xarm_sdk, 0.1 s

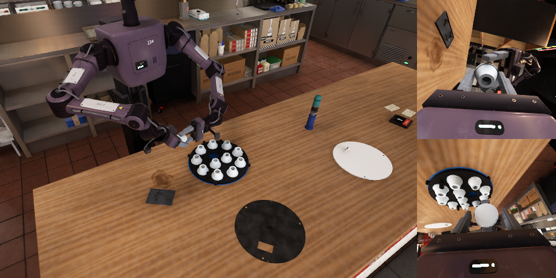R 503 -122 188, -9 71 -70, -99 0 14, 70. L 503 -109 185, 0 -100 -1, 13 -1 99, 54. Base. Camera 1216 -661 928, -54 55 -64, 71 70 0
right.set_servo_cartesian([502.6, -121.5, 187.7, 169.0, 44.6, -98.0])
right.set_gripper_position(540)
left.set_servo_cartesian([503.2, -109.1, 185.0, 90.3, 7.4, 0.0])
left.set_gripper_position(415)
base.move(0.0, 0.0, 0.0)

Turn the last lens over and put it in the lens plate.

right.set_servo_cartesian([502.8, -125.2, 187.8, 169.1, 44.6, -97.9])
left.set_servo_cartesian([502.5, -106.8, 185.0, 90.3, 7.4, 0.0])
left.set_gripper_position(338)
base.move(0.1, 0.0, 0.0)
